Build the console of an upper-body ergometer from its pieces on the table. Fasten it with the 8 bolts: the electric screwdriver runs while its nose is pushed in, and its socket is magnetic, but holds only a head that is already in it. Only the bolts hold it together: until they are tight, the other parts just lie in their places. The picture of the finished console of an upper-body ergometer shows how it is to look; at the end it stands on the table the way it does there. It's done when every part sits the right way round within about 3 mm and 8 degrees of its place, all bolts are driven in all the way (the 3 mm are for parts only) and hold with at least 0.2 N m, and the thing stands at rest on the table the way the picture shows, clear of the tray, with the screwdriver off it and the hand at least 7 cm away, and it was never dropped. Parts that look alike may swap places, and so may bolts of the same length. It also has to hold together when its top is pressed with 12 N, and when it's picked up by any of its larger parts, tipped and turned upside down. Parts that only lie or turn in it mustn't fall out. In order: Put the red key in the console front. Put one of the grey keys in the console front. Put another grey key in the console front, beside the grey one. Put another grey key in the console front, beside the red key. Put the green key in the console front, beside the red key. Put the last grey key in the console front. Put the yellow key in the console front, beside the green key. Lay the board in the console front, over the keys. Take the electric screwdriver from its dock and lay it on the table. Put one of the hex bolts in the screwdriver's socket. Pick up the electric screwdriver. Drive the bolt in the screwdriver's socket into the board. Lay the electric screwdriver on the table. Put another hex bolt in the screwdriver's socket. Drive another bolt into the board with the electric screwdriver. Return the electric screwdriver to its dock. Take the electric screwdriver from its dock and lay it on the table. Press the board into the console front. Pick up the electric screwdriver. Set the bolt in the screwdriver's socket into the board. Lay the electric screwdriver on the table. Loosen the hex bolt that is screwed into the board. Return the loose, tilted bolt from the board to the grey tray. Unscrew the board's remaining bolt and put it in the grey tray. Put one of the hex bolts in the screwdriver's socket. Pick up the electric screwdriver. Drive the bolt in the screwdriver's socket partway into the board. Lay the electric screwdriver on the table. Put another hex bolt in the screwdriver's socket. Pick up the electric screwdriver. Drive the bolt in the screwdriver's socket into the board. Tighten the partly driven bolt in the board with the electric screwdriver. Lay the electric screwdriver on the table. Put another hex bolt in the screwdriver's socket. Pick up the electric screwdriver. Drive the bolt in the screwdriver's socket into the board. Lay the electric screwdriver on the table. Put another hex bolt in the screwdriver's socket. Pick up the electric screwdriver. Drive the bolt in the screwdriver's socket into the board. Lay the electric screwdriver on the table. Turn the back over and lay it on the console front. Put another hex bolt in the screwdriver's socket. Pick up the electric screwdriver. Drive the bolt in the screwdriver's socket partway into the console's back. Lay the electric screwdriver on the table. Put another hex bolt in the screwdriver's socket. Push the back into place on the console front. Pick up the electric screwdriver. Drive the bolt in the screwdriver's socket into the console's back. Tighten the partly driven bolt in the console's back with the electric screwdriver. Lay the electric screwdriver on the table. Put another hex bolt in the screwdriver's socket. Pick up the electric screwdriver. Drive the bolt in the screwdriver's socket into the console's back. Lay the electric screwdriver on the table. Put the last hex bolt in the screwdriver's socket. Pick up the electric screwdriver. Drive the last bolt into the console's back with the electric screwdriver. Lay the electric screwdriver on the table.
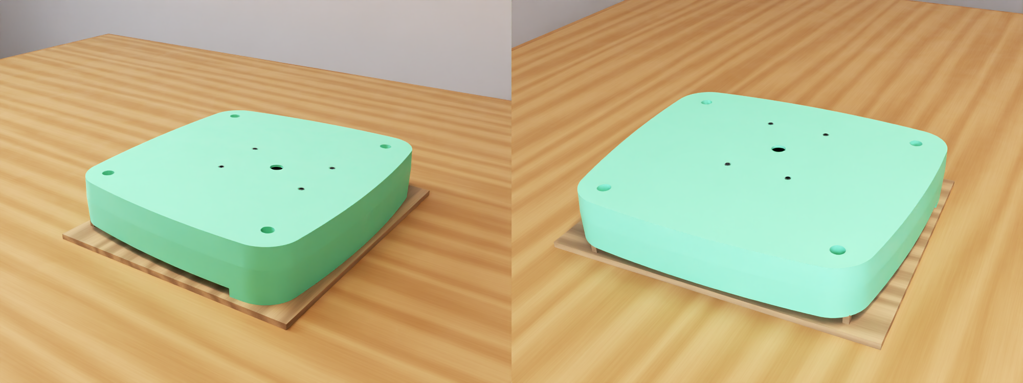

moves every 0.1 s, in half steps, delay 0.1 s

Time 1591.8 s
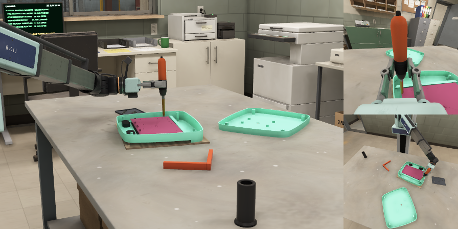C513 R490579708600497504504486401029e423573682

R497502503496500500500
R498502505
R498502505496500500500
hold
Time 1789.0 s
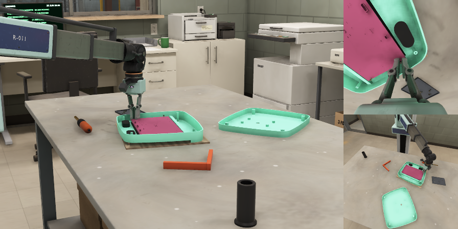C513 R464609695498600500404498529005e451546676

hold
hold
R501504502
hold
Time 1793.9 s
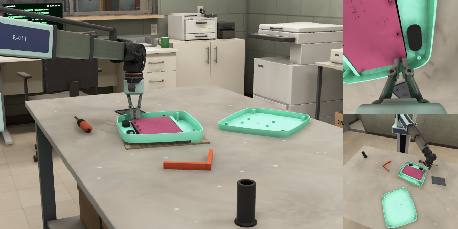C513 R465609695498600499400498495005e451546676

hold
hold
hold
hold
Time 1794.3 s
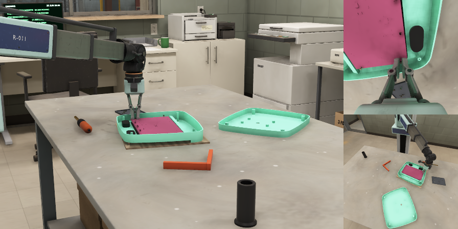C513 R465609695499600499401498487005e451546676

hold
hold
hold
hold
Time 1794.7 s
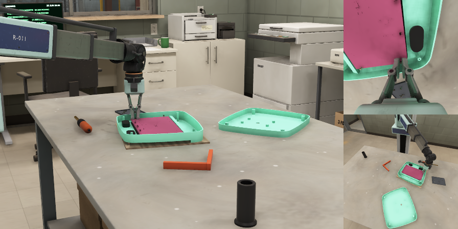C513 R465609695499600499401498487005e451546676

R500504500500494500500
R500504500500486500500
R500504500500480500500
R501504502498478501500
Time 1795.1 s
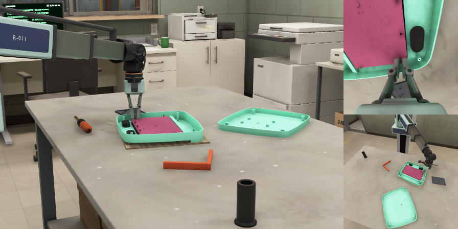C513 R465609695499600499401499484005e451546676

R499504503498482501500
hold
hold
hold
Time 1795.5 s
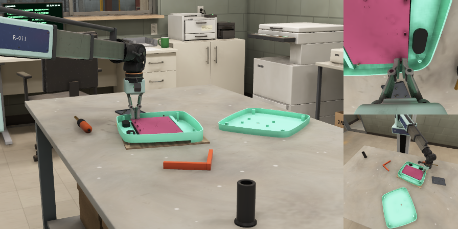C513 R465609696499600498403498474005e451546676

hold
hold
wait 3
R500504500500496500500
R500504500500490500500
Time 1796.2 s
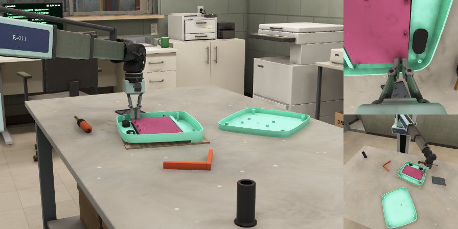C513 R465609696499600498404498474005e451546676

R500504500500482500500
R498504501500478500500
R498504501500480500500
hold
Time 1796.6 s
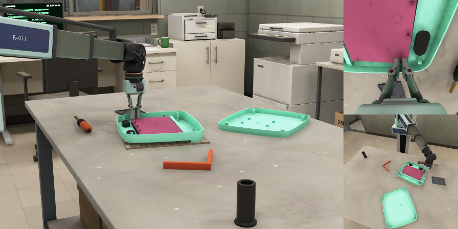C513 R465609696499600498406499466005e451546676

hold
hold
hold
hold
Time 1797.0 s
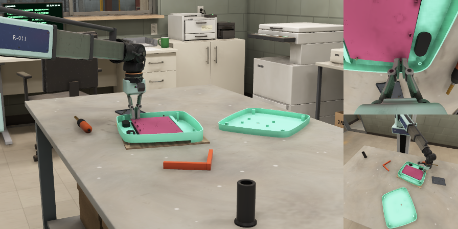C513 R465609696499600499408499461005e451546676

hold
hold
hold
R498504501501498502500
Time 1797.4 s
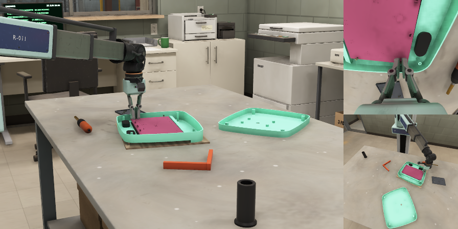C513 R465609696499600499408499461005e451546676

R498504501501492502500
R498504501500484500500
R498504501498480501500
R498504501498478501500
